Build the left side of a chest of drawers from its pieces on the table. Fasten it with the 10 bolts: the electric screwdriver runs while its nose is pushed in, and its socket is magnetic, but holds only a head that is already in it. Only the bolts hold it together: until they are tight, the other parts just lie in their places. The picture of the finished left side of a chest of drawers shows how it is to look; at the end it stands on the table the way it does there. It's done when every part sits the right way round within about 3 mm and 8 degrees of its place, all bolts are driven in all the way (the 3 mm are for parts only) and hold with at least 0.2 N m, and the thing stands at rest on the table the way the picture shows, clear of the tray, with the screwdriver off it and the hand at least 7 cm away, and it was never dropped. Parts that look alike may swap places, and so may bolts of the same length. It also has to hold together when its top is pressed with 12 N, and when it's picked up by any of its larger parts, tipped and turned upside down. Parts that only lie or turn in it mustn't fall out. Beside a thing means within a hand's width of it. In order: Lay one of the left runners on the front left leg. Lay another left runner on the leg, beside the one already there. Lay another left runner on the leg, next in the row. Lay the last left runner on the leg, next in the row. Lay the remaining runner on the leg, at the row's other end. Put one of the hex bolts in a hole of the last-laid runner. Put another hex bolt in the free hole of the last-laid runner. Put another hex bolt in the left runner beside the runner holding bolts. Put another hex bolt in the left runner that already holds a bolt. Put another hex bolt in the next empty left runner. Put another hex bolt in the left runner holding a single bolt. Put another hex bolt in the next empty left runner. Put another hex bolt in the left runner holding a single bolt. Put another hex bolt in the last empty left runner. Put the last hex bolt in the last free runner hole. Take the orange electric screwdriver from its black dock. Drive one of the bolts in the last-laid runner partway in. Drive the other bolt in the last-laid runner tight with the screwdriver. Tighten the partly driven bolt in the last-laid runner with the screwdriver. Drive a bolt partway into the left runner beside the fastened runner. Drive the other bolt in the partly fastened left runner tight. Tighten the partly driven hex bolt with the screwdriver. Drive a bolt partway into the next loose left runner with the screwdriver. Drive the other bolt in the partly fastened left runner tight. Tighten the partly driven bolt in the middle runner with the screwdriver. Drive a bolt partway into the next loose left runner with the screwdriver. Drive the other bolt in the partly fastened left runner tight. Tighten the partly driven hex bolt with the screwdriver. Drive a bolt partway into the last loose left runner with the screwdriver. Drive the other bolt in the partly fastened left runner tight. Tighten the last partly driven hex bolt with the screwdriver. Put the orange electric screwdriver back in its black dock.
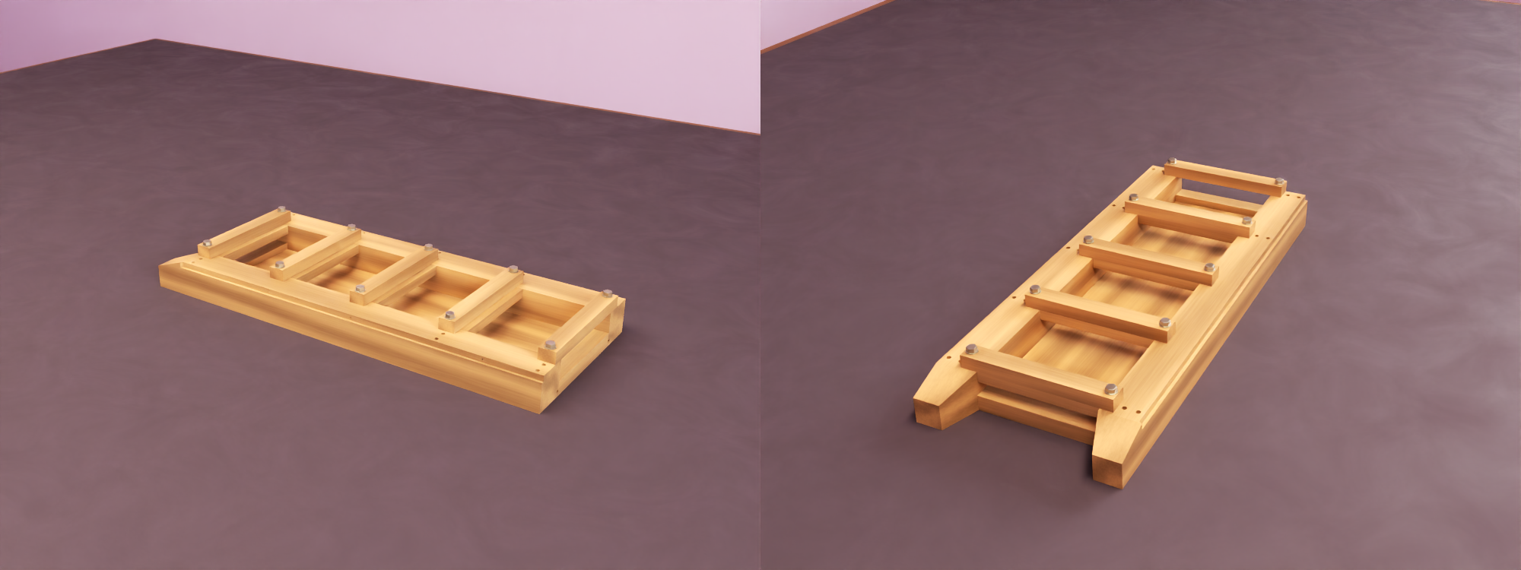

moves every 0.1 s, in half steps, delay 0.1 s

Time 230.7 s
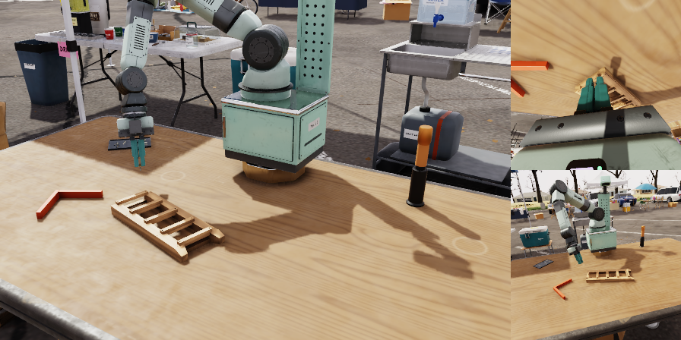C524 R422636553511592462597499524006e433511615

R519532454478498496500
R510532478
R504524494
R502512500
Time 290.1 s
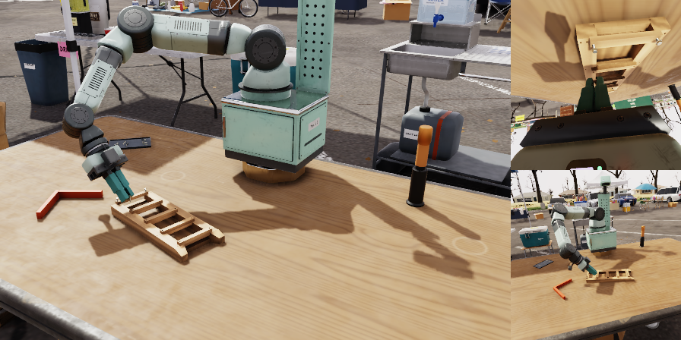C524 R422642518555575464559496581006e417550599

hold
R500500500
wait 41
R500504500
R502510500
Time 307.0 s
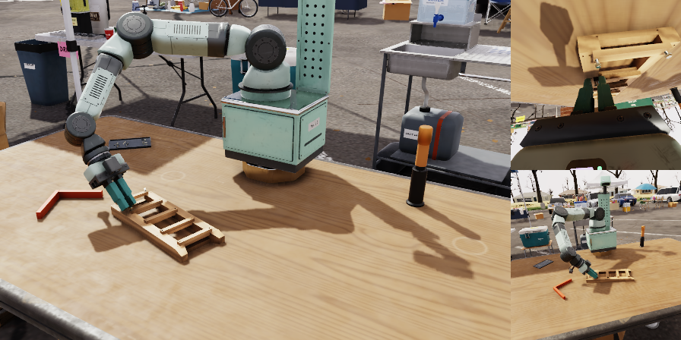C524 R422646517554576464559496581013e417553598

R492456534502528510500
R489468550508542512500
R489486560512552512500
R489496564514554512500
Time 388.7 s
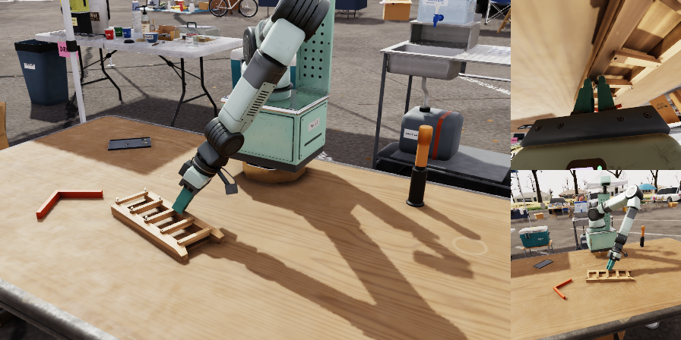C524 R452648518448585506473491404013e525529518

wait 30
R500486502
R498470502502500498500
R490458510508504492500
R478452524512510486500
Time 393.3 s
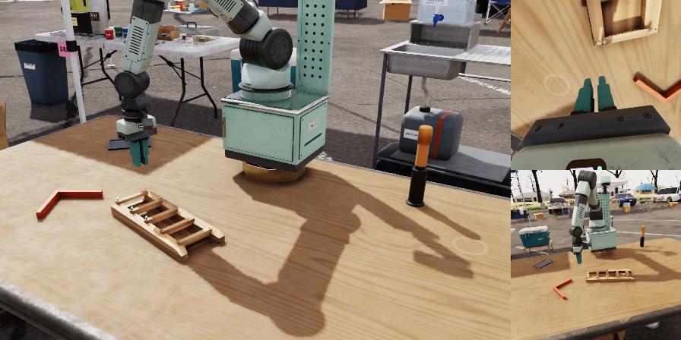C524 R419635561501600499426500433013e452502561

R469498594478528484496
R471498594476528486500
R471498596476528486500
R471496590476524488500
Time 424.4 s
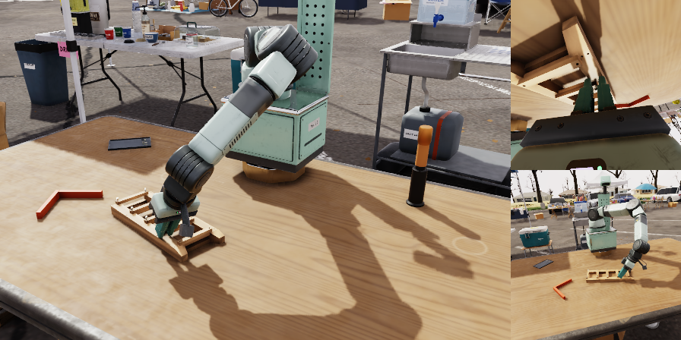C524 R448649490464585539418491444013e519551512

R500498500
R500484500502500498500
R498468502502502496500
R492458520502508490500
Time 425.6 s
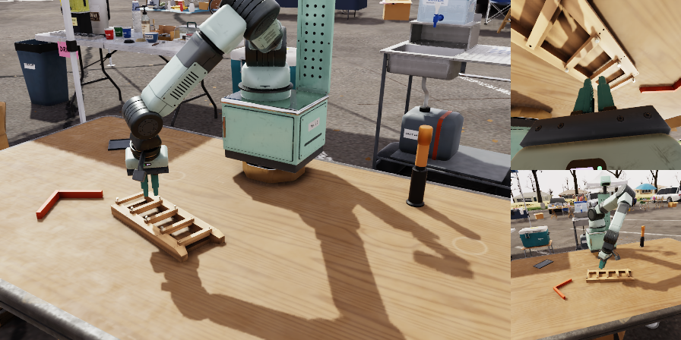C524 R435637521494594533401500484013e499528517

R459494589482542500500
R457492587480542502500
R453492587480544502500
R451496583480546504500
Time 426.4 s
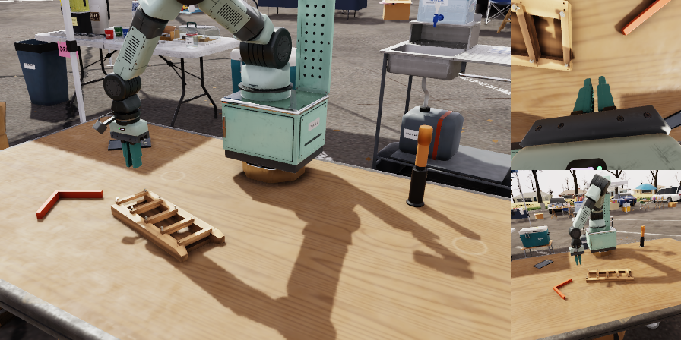C524 R416636559501600502413500550013e463512540

R467496596482548514500
R473494598484548516500e449474593
R477492600486548518500
R481494604486550520500e463488576
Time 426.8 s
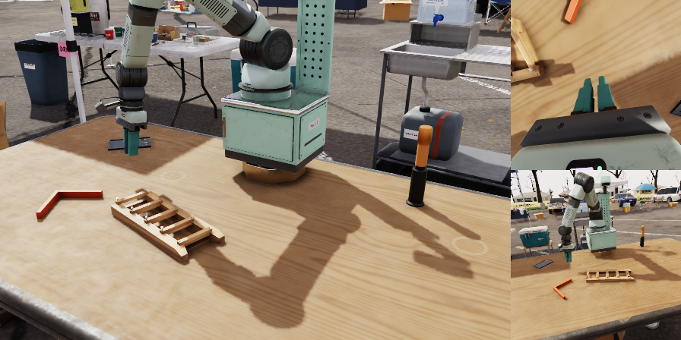C524 R409635580489599491437500578013e449506560

R485498606488552522500
R491498606492552522500
R495496610494550522503
R499502612494550524500
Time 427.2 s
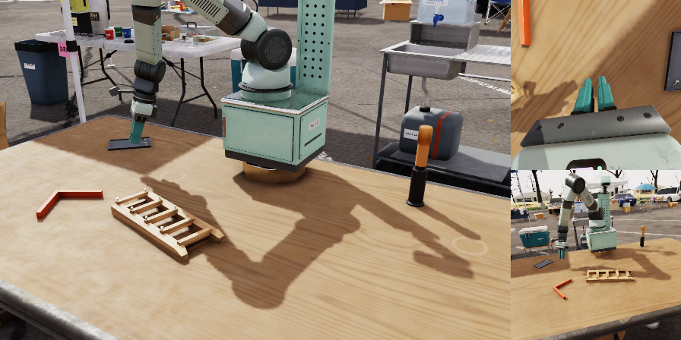C524 R406634604470595491471500596013e442506573

R501508606496548524500
R503512608500548524500
R503516606502546522496
R501520608504546520500
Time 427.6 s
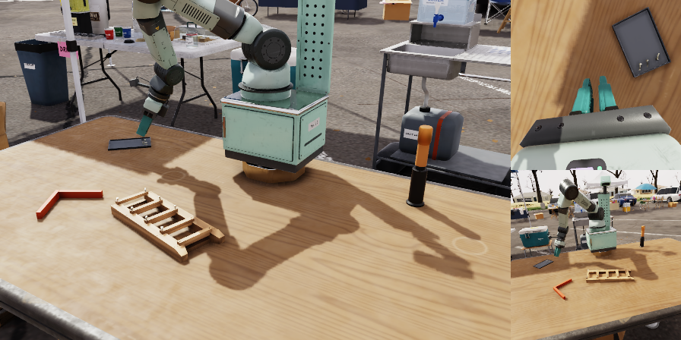C524 R406636627452588503507500600016e433514580

R497522606506546520500
R495522598506542518506
R495526592506538518500
R495528572506530514500
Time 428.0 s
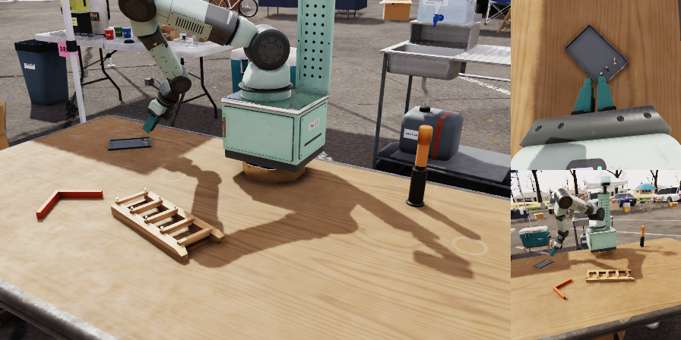C524 R406640650445580524539500592012e425526589

R497532552506522510500
R500530530504514506500e484554494
R500526514e490550482
R500516504
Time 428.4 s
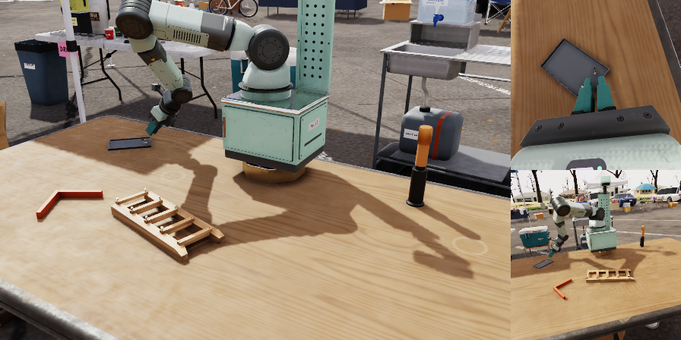C524 R406647660444575534552500585012e420538592

hold
hold
hold
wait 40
R492500502
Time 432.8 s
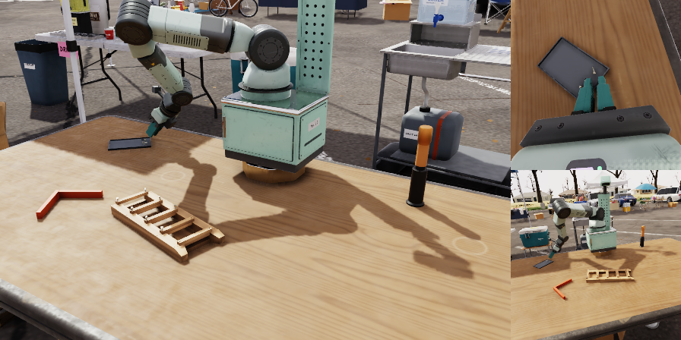C524 R406648660444575534552500586012e419542591

R478502510
R466506518500502500500
R460508519
R466510516
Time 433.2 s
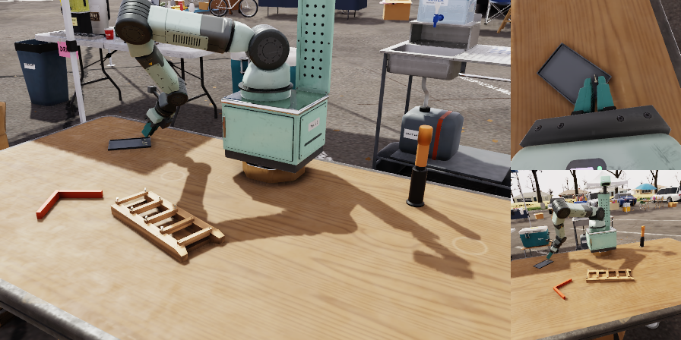C524 R400649663444575535553500585012e419542592

R480516512
R492518504
hold
hold
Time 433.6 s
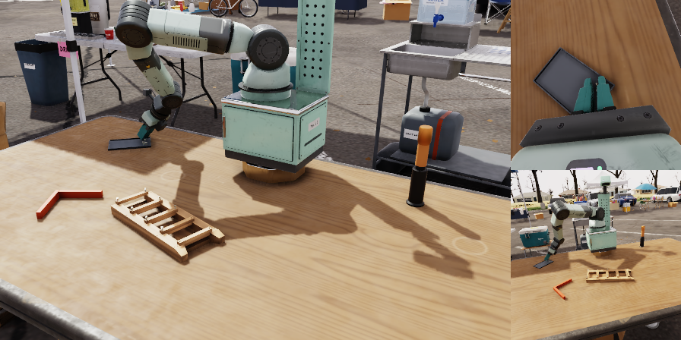C524 R396652665444575535553500585012e418545594

R500500500
hold
Re500494508
hold
R500504502
R502508502
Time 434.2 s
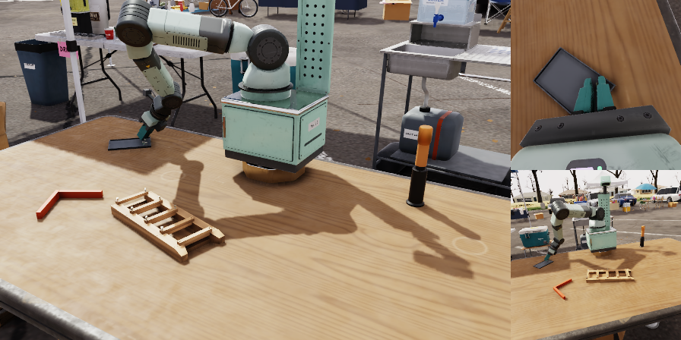C524 R396652665444575535553500585012e418544595

R502510500
R500508500
hold
R500500500
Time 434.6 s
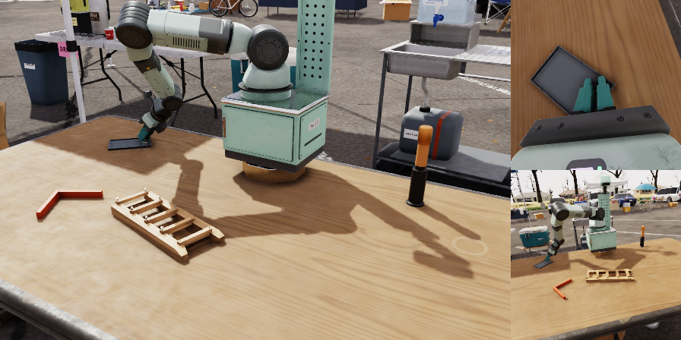C524 R397654665444575535553500585012e418546595

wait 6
R500502500
R500502500500500500488
hold
hold
hold
hold
hold
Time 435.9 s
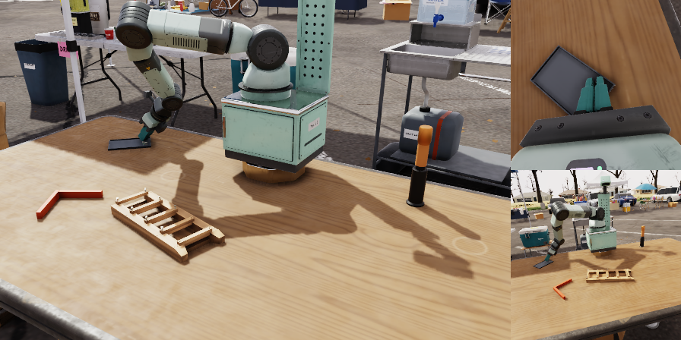C524 R397654665444575535553500585006e418546595

hold
hold
hold
hold
hold
Re500496506
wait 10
R500496500
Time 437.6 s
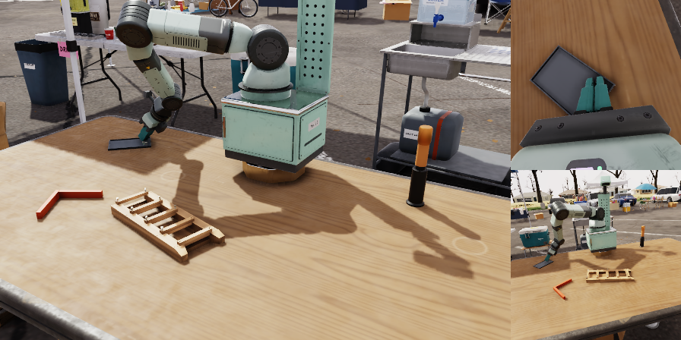C524 R397654665444575535553500585006e418545596

R502480498500498500500
R504462488498494498500
R509452462496484494500
R515452436494472488500
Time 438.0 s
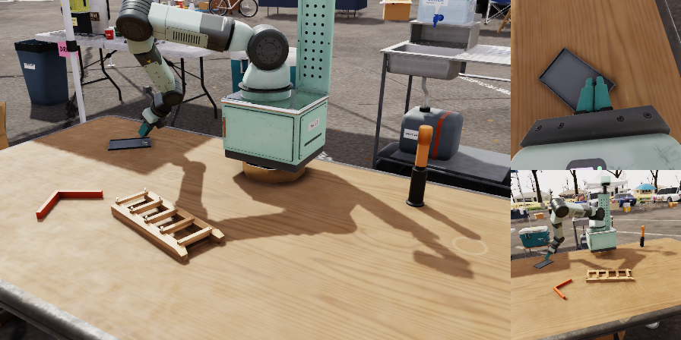C524 R397648663444576532550500587006e419540596

R519460416494462486500
R521468404494456484500
R523476398494454482500
R525478396494452480500
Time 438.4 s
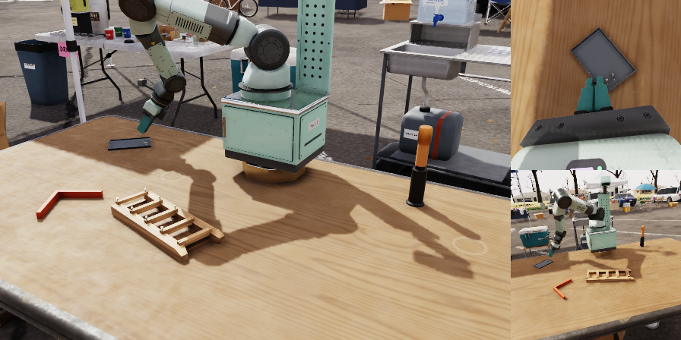C524 R402640644446583513523500597006e424526591

R523478398496450478500
R519478394498448478500
R511482396500446478500
R509486400504444478500
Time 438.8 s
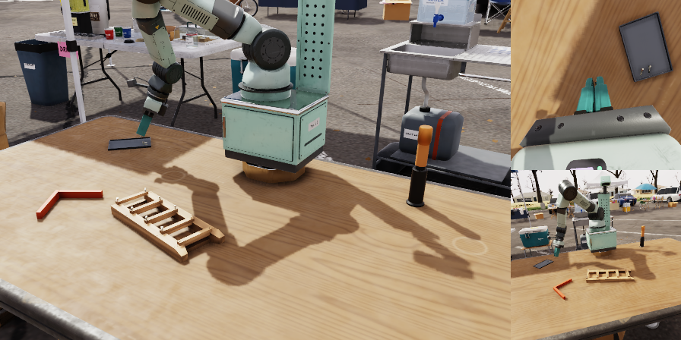C524 R406635622458591493486501599006e432514583

R509492402506444478500
R511496404508444480500
R511500406510446482500e531488446
R509502406512446482500
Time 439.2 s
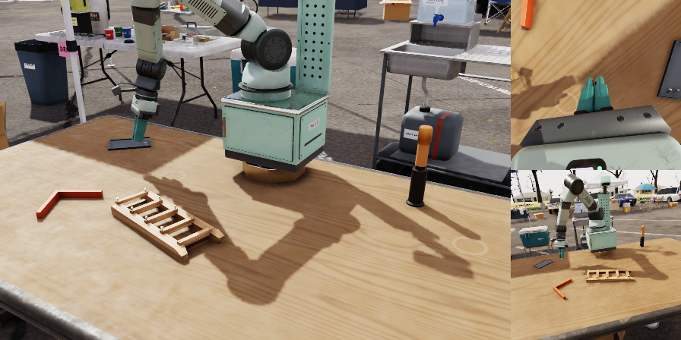C524 R408634601478596485447501585006e440507575

R511502406514446484500
R515500410516446486500
R519500412518446488500
R525500414518446488500
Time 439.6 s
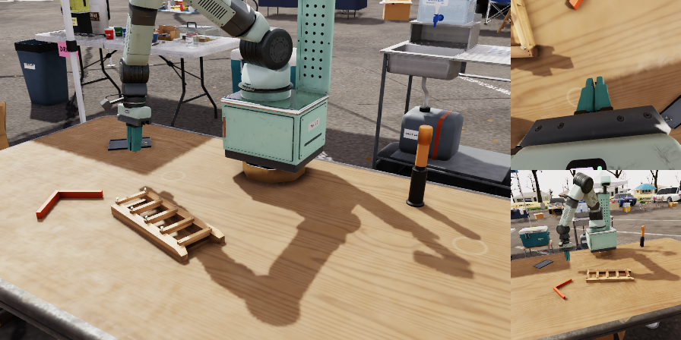C524 R411634581494599491418500557006e448507561

R531500410520444490500
R535500416522446494500
R537502420522448498500
R539502419522446500500
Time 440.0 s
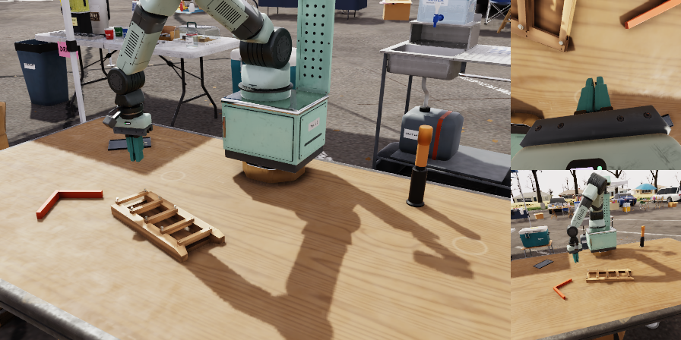C524 R418634562501600506402500518006e461509543

R543502423522446500500e595526429
R547502421522446502500
R551502423522446506500
R553500427520448510500
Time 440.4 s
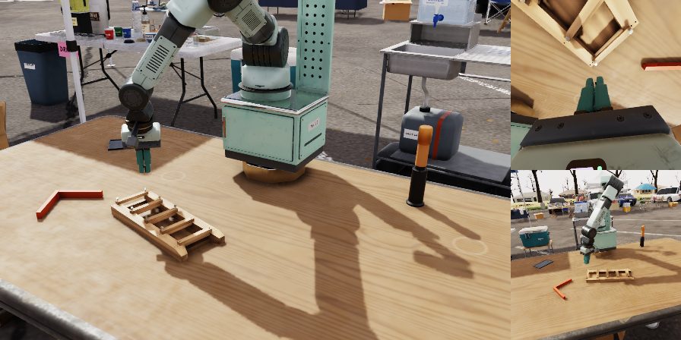C524 R428634545494597522403499478006e482515528

R561500427520446512500
R561498433520448514500
R567500431520446516500
R567504435518448516500
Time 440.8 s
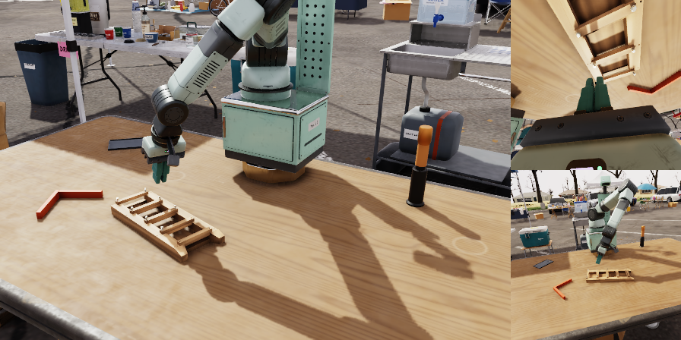C524 R441634529474592530420496440006e508520520

R565508435516448518500
R563508437512448520500
R563510441510450520500
R557514449508456518500
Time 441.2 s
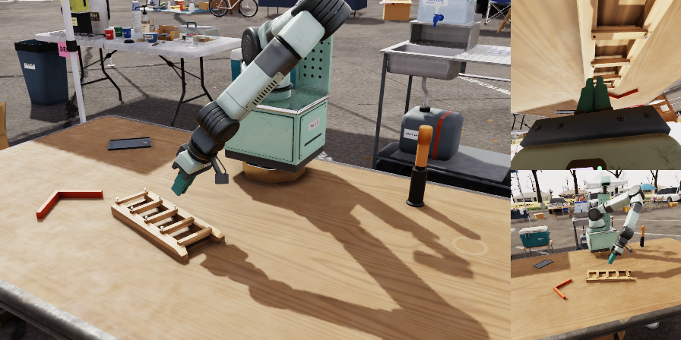C524 R455635515450583524450495414006e537529521

R549522457506464516500
R536528468504476512500
R518530484502488506500
R508526494
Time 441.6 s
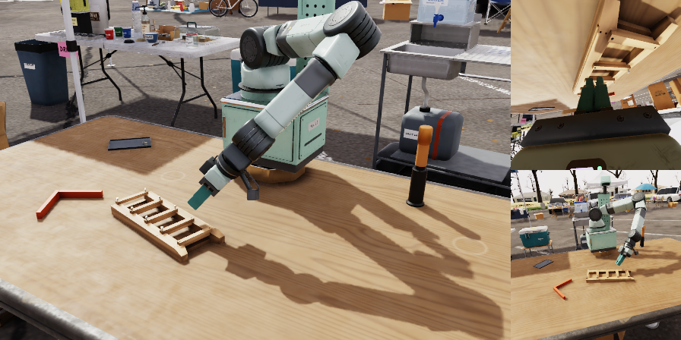C524 R464640507437576515472495404006e555540526

hold
R500504502
hold
hold
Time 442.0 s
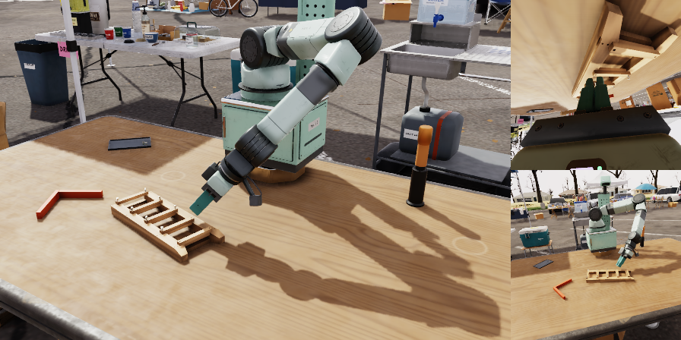C524 R465643507437576514472495404006e556543526

hold
hold
R500500500500498500500
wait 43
R498508496
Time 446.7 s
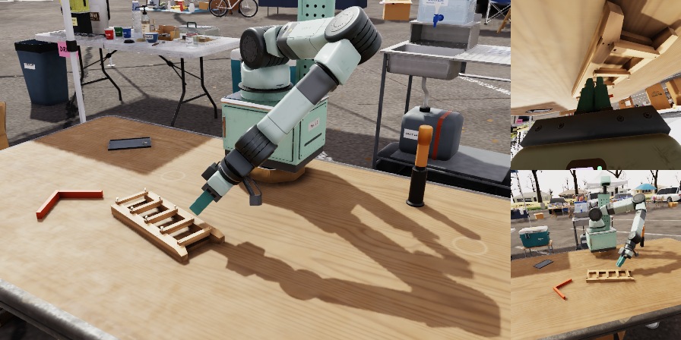C524 R465643507436576514473495404006e556543526

R496516496
R498514498
R500508498
hold
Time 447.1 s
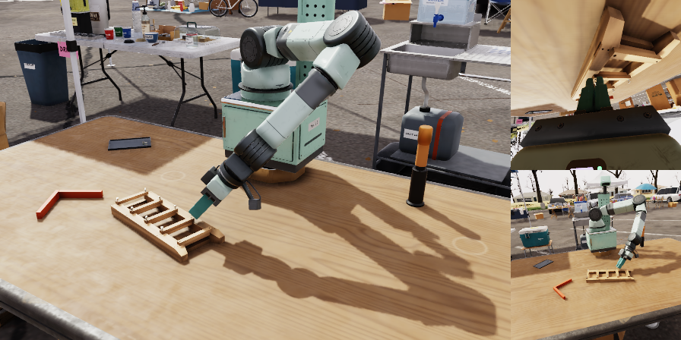C524 R464645506436576514473495404006e555545525

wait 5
R500502500
R500504500
R500506500
R500506500
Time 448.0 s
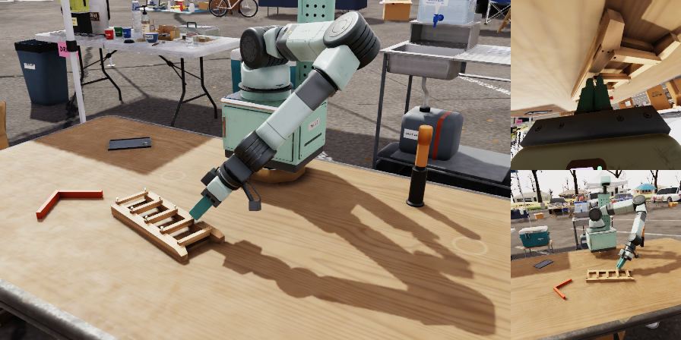C524 R464646506436576514473495404006e555546525

R500506500
R500506500
R500500500
hold
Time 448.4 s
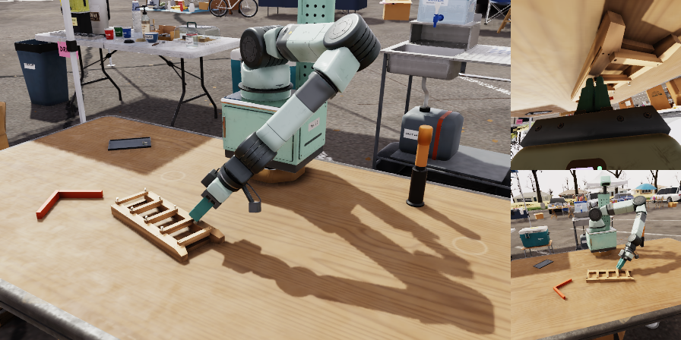C524 R464647506436576514473495404006e555547525

hold
hold
hold
hold
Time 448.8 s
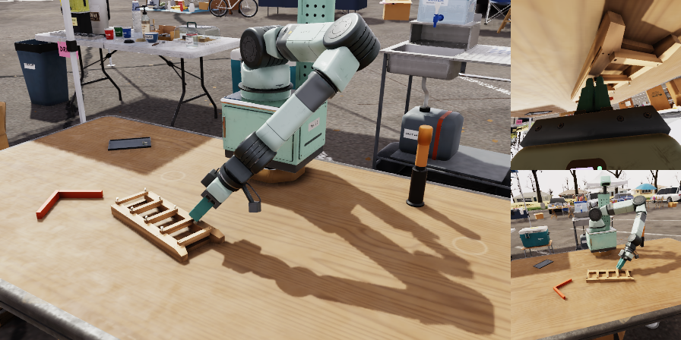C524 R464647506436576514473495404006e555547525

hold
hold
R500502500
hold
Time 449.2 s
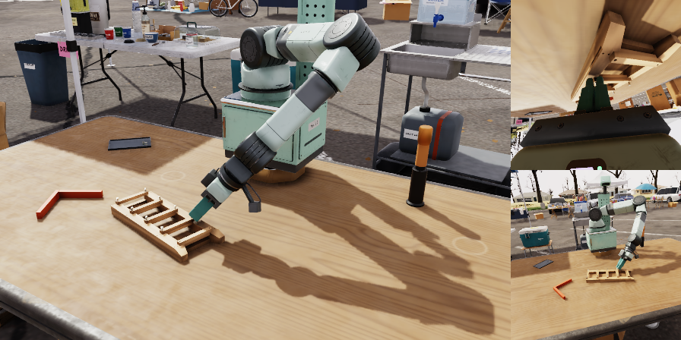C524 R464647506436576514473495404006e555547525

R500504500
hold
hold
hold
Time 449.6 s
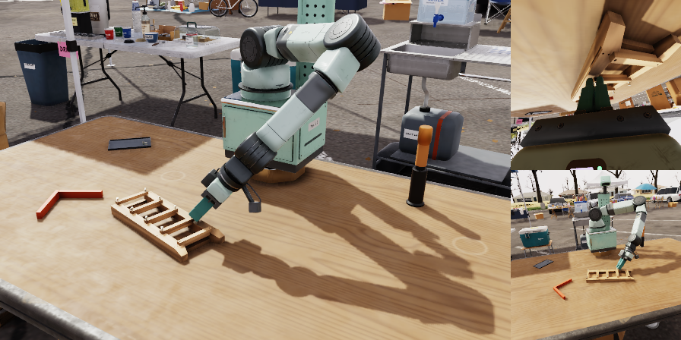C524 R464647506436576514473495404006e555547525

hold
hold
hold
hold
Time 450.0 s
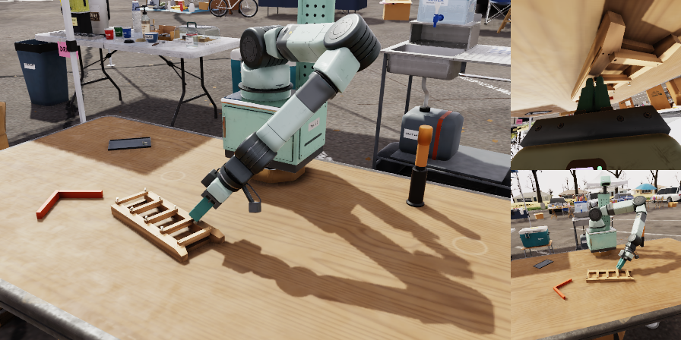C524 R464647506436576514473495404006e555547525

R502504500
R502502500
hold
hold
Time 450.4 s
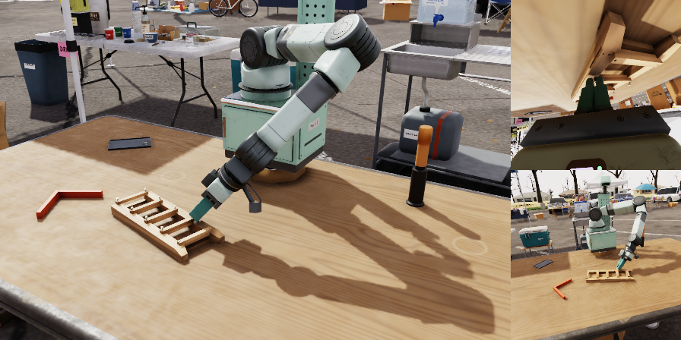C524 R464647506436576514473495404006e556547525

hold
hold
hold
hold
